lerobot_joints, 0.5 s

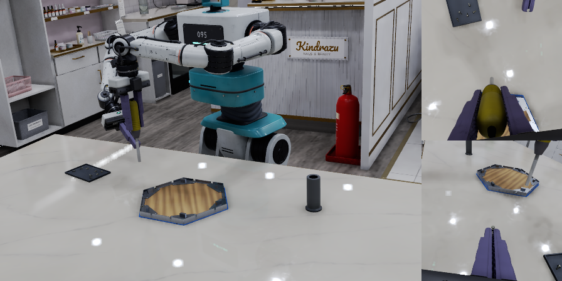R joints 60 72 -101 107 -28 31 -105, 380 -157 73, 15 85 -51, 98 -18 0, 2. L joints 88 10 -80 76 85 -99 155, 501 16 213, 0 1 -100, -100 0 0, 34. Torso joints 370. Base. Camera 1464 1359 721, -66 -68 -34, -70 71 -7
{"right_j1.pos": 60.5, "right_j2.pos": 72.1, "right_j3.pos": -100.6, "right_j4.pos": 107.1, "right_j5.pos": -27.9, "right_j6.pos": 31.2, "right_j7.pos": -105.1, "right_grip.pos": 1, "left_j1.pos": 88.0, "left_j2.pos": 10.2, "left_j3.pos": -80.1, "left_j4.pos": 76.3, "left_j5.pos": 85.5, "left_j6.pos": -99.0, "left_j7.pos": 155.3, "left_grip.pos": 26, "t1.pos": 370.4, "forward.pos": 0.0, "left.pos": 0.0, "turn_left.pos": 0.0}

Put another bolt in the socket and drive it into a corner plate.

{"right_j1.pos": 60.8, "right_j2.pos": 70.4, "right_j3.pos": -100.9, "right_j4.pos": 107.6, "right_j5.pos": -29.1, "right_j6.pos": 29.3, "right_j7.pos": -103.4, "right_grip.pos": 0, "left_j1.pos": 89.4, "left_j2.pos": -0.6, "left_j3.pos": -79.1, "left_j4.pos": 79.3, "left_j5.pos": 87.3, "left_j6.pos": -100.5, "left_j7.pos": 145.6, "left_grip.pos": 19, "t1.pos": 370.4, "forward.pos": 0.1, "left.pos": 0.0, "turn_left.pos": 0.0}
